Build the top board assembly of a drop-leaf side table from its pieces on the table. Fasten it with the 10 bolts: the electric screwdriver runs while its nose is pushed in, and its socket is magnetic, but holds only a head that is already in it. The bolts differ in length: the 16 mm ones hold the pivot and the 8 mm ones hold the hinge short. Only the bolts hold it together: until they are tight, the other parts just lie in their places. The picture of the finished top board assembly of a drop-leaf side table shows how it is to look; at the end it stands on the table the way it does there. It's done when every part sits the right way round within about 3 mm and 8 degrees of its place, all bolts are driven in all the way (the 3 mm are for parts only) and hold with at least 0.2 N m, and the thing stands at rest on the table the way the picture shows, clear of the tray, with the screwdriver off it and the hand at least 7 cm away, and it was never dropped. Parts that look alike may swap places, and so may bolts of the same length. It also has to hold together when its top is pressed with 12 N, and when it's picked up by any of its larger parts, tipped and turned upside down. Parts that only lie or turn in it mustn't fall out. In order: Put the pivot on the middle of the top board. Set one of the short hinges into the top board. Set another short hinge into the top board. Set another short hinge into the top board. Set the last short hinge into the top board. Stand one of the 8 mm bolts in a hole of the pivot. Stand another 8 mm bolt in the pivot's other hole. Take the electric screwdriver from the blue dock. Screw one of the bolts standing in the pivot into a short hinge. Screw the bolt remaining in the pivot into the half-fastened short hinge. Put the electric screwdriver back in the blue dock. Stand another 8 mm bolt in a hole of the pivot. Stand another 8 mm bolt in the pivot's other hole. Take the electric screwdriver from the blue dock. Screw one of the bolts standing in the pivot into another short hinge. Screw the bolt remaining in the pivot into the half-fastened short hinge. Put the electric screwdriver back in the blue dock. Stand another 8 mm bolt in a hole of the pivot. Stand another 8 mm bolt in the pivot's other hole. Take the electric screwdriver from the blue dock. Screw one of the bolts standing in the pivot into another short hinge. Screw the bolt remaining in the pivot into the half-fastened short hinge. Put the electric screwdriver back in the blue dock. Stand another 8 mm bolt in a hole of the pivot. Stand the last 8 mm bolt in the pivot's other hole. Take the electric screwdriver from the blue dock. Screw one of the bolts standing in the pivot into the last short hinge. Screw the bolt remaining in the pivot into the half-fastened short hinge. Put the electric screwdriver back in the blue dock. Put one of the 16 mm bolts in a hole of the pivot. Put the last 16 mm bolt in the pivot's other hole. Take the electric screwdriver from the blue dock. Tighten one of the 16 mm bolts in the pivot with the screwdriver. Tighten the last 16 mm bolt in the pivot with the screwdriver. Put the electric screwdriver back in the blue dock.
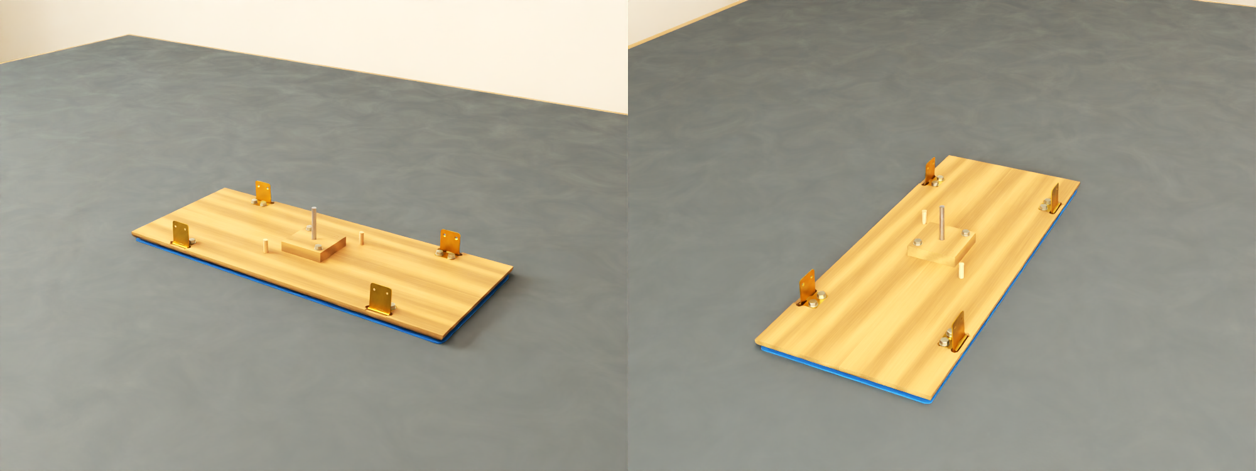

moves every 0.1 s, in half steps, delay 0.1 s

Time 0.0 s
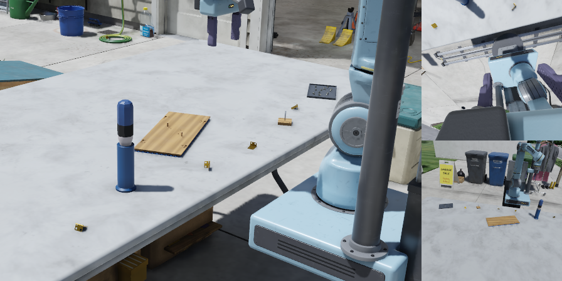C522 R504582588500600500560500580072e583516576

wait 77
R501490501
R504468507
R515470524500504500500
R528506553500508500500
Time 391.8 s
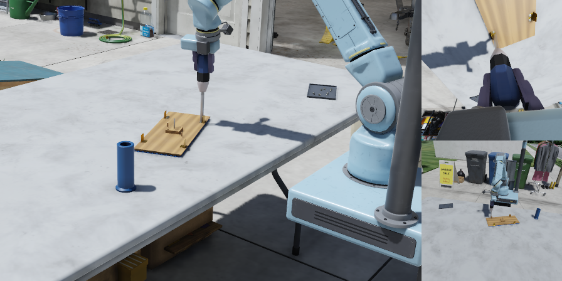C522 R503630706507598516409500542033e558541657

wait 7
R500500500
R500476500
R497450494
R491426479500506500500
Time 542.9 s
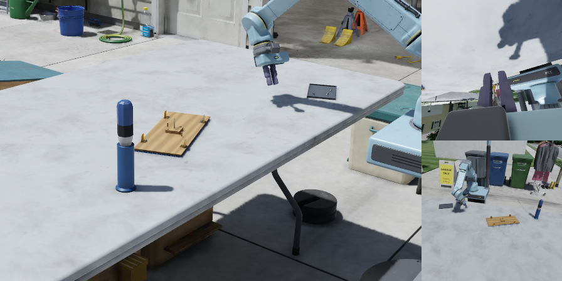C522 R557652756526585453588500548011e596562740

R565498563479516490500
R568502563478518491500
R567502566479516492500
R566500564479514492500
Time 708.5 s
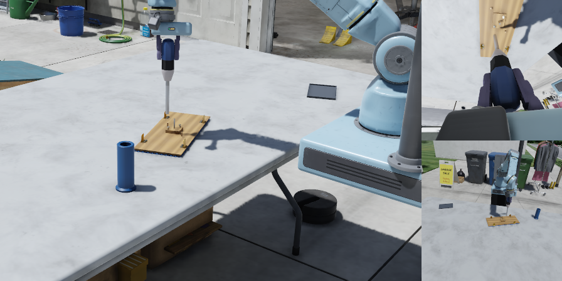C522 R472615679501598483600500506033e531531643

R503508511
hold
hold
hold
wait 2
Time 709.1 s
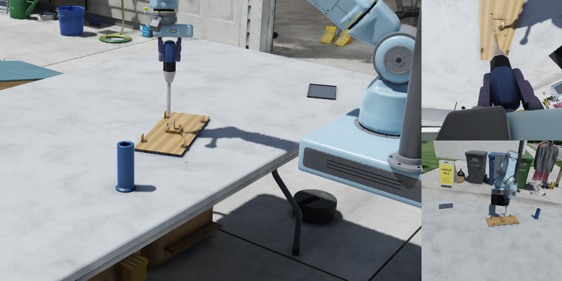C522 R472617681501598483600500506033e531532645

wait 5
R501504499
R501510499
R500512500
R499512499
R500510497
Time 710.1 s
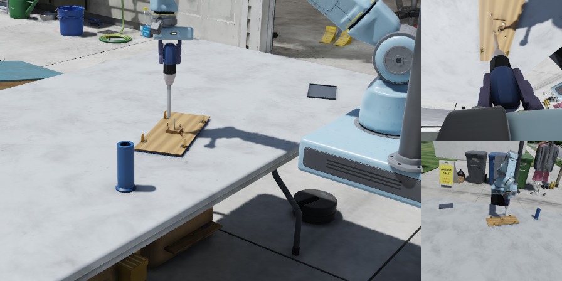C522 R472619681501599483600500506033e530533645

R500510497
R500512500
R500512500
R501512499
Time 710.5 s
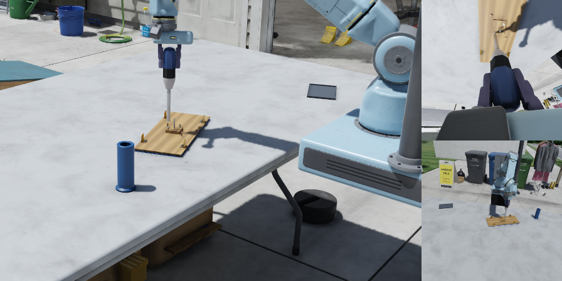C522 R472622681501598483600500506033e530534646

R501510499
R501512499
R501512499
R500512497
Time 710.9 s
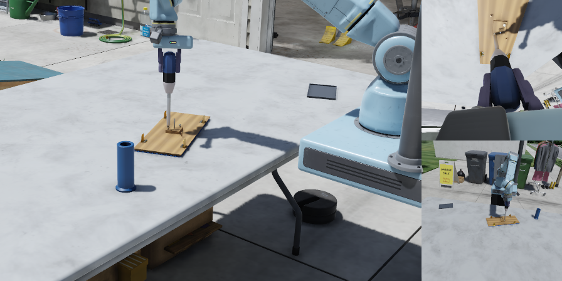C522 R472625680501599483600500506033e529536646

R500498500
hold
hold
hold
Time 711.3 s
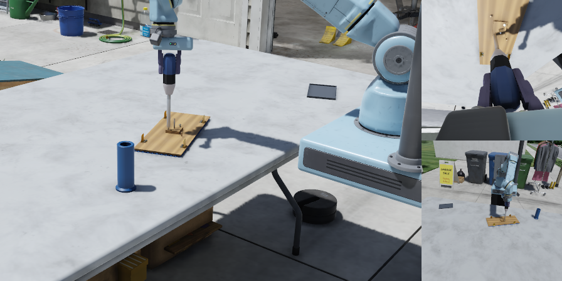C522 R472625680501599483600500506033e529536646

hold
hold
hold
hold
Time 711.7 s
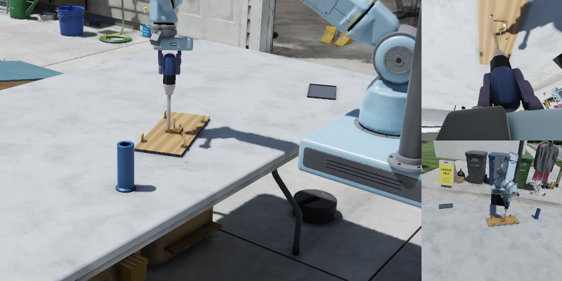C522 R472625680501598483600500506033e529536646

R500500500
R500502500
R500502500
R500502500
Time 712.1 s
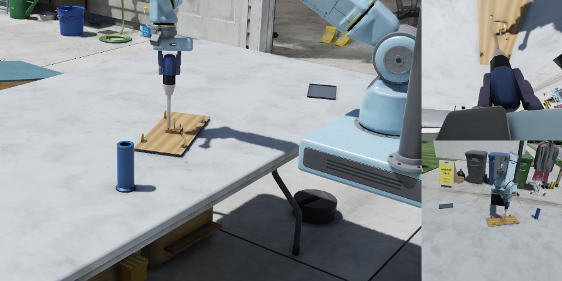C522 R472626680501599483600500506033e529536646

hold
hold
hold
R500502500
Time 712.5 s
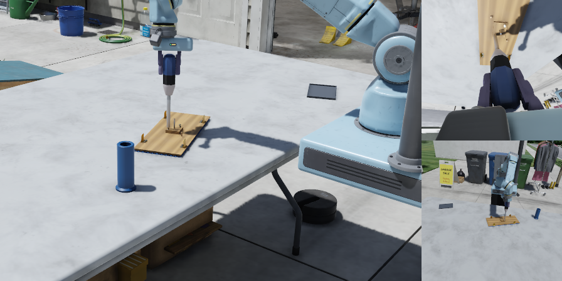C522 R472626681501599483600500506033e529536646

hold
R500500500
R500500500
hold
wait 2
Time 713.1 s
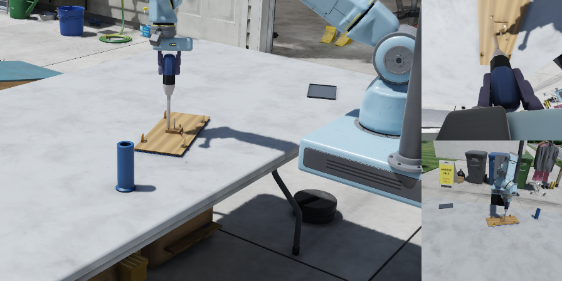C522 R472626681501599483600500506033e528536646

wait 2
Re505498511
hold
R501502501
R500504500
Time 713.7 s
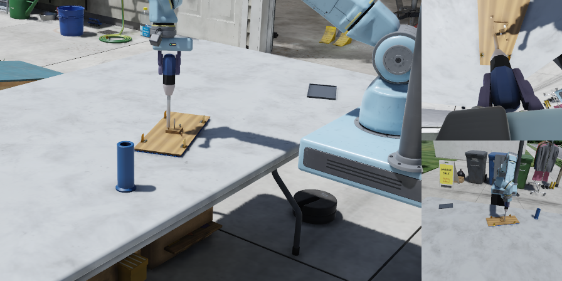C522 R472626681501599483600500506033e529536647

R500506500
R500508500
hold
R500508500
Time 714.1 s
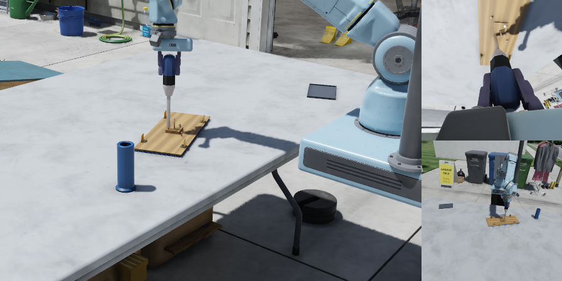C522 R472626681501599483600500506033e529536648

hold
hold
R500508500
hold
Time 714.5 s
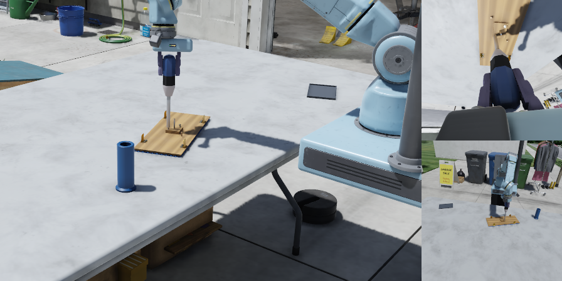C522 R472626681501599483600500506033e529537648

hold
hold
R500508500
hold
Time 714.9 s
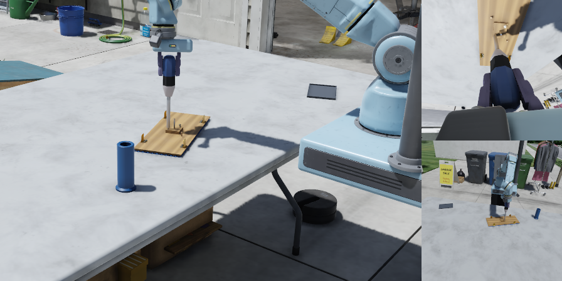C522 R472627681501599483600500506033e529537648

hold
hold
hold
hold
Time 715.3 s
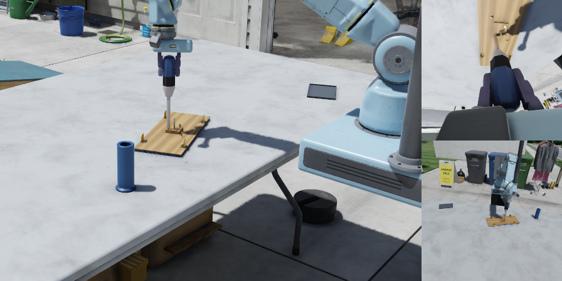C522 R472627681501599483600500506033e529537648

hold
hold
R500508500
hold
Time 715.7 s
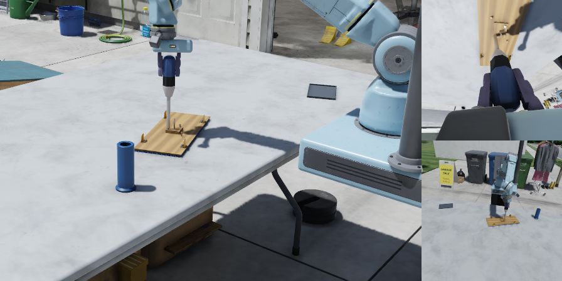C522 R472627681501599483600500506033e529537648

R500508500
R500508500
hold
R500510500
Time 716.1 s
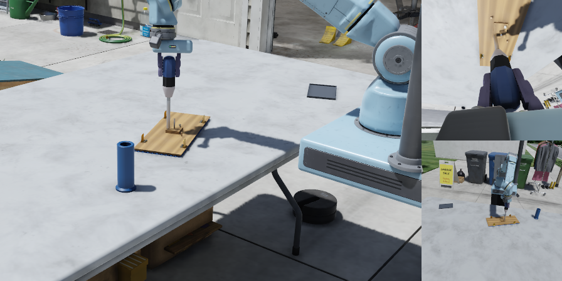C522 R472627681501599483600500506033e529537648

hold
hold
hold
hold
